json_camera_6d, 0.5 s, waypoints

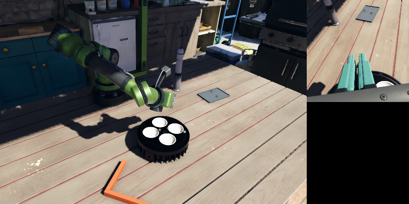R 59 -9 799, 42 6 91, 88 24 -42, 8. Camera 590, 4 -83 -55
{"arm": {"position": [0.059, -0.009, 0.799], "rotation": [0.240, -0.969, -0.048, 0.876, 0.238, -0.420], "gripper": 0.008}}

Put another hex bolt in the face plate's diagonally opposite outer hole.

{"arm": {"position": [-0.021, 0.032, 0.748], "rotation": [0.233, -0.929, -0.287, 0.795, 0.352, -0.493], "gripper": 0.000}}
